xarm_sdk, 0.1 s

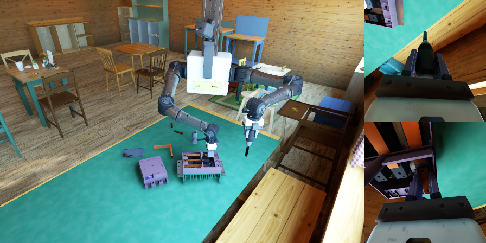R 499 77 139, 0 1 -100, -97 -22 0, 18. L 542 285 346, 0 0 -100, -23 97 0, 37. Base. Camera 1563 100 1024, -84 -16 -53, -19 98 0
right.set_servo_cartesian([499.4, 77.1, 139.2, -179.9, 0.7, -77.1])
right.set_gripper_position(160)
left.set_servo_cartesian([542.5, 284.7, 346.1, 179.9, 0.2, -166.8])
left.set_gripper_position(332)
base.move(0.0, 0.0, 0.0)

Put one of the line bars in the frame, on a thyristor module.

right.set_servo_cartesian([499.4, 77.1, 138.2, -179.9, 0.8, -77.1])
right.set_gripper_position(295)
left.set_servo_cartesian([542.4, 284.9, 347.3, 179.9, 0.2, -166.8])
left.set_gripper_position(4)
base.move(-0.1, -0.1, 0.0)
